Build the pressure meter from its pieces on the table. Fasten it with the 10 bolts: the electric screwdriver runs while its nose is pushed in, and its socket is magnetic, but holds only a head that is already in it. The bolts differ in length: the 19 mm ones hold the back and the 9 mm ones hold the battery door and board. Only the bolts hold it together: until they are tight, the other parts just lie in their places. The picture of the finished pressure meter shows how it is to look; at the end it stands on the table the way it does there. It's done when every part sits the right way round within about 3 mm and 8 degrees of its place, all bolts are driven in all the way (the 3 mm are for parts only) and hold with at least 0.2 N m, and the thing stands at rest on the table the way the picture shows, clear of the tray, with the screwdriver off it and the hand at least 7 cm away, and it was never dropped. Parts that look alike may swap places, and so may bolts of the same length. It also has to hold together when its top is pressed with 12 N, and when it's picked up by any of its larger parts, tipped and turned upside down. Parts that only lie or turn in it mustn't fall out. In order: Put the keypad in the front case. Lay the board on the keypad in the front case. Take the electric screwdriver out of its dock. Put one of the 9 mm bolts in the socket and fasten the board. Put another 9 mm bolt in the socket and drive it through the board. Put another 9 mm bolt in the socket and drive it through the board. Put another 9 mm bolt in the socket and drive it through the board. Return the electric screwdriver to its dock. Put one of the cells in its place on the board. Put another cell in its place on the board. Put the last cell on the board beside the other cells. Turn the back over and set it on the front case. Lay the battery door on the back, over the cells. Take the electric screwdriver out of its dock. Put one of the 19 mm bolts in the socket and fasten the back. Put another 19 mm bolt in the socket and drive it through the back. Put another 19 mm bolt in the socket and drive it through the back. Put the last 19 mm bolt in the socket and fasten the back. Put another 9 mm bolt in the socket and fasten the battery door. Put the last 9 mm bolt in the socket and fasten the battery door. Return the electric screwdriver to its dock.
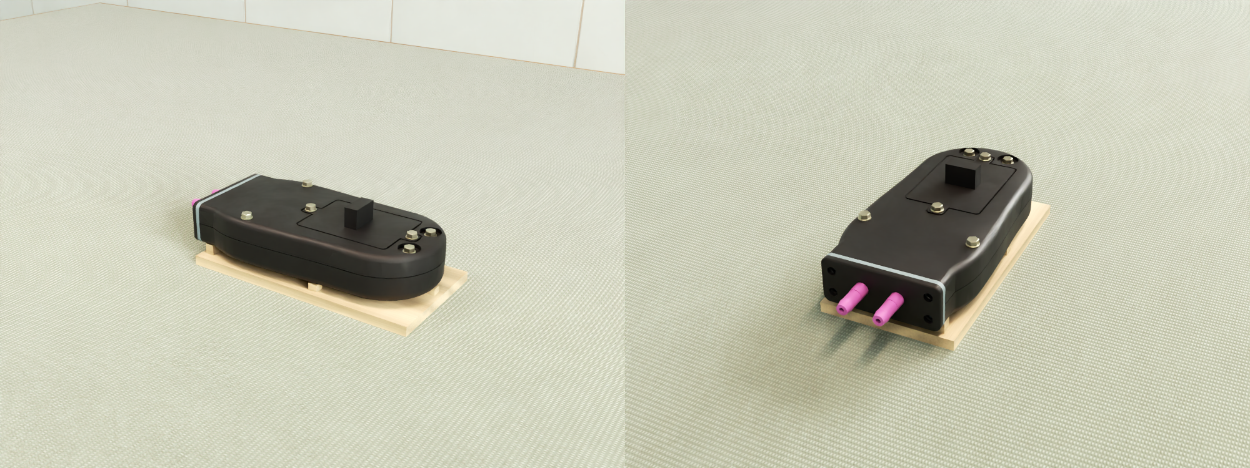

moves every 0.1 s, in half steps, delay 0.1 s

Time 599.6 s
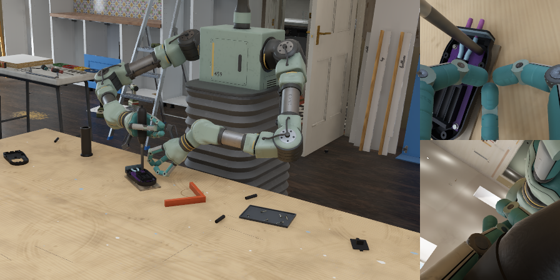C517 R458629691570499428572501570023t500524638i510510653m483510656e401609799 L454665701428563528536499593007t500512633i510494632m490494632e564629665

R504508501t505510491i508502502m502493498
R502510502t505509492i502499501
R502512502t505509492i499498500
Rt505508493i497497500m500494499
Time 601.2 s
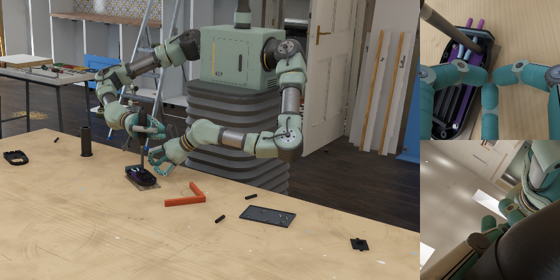C517 R459631690569502428572501569026t500527635i511513655m483508656e401609798 L455665701428563528536499593007t500512633i510494632m490494632e564629665

Rt505508493i500496500
R501520504t505508493m502496499e510522498
R501522504t505508493
R501522506t505508493i499495499
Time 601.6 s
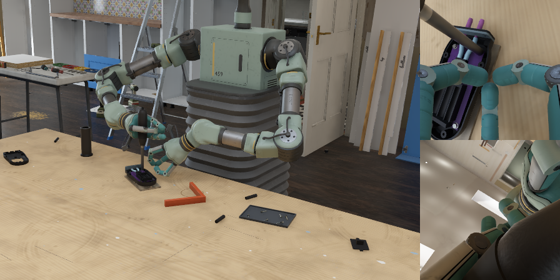C517 R459631690569503428572501569027t500527635i513514656m483508656e401608797 L455665701428563528536499593007t500512633i510494632m490494632e564629665

Rt505508493i500495499m502497499
R499524504t505508493i500495499
R499524504t505508493
R499526504t505508493i500495500
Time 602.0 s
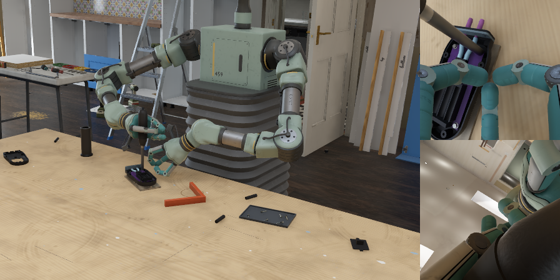C517 R459631690569503428572501569025t500527635i512512655m485507655e401608797 L455665701428563528536499593007t500512633i510494632m490494632e564629665

Rt505508493i499495500
Rt505508493i500495500
Rt505508493
Rt505508493i500495499m502498500
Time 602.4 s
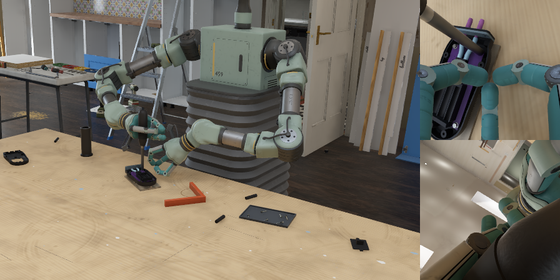C517 R459632690569504428572501569025t500527635i513513656m485507655e401608797 L455665701428563528536499593007t500512633i510494632m490494632e564629665

Rt505508493
R499526506t505508493
Rt505508493m501497500
Rt505508493m502496499
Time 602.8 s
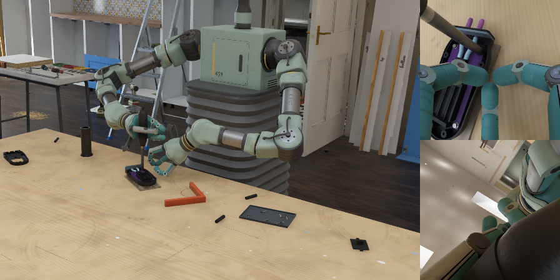C517 R459632690569504428572501569026t500527635i512512655m484509656e400608797 L455665701428563528536499593007t500512633i510494632m490494632e564629665

Rt505508493i500496500m504495499
Rt505509493m508493497
Rt505509493m503495499
R501524504t505510491i500496500m507492497
